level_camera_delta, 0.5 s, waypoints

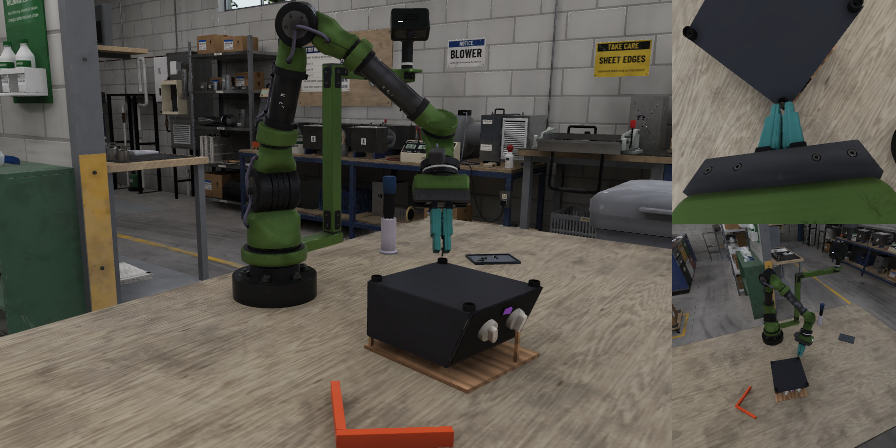R 183 239 993, -2 90 -43, -100 0 5, 6. Camera 378, 0 20 98, 100 0 0

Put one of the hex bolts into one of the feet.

R500506497500500500499
